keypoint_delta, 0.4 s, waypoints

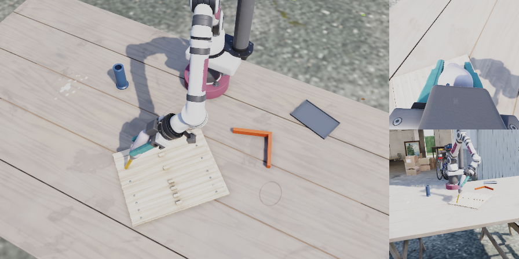R -172 938 568, -71 70 5, 7 0 100, 36. Camera 1091, 0 83 56, 100 0 0

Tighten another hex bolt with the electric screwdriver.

R512500500495495510494495490
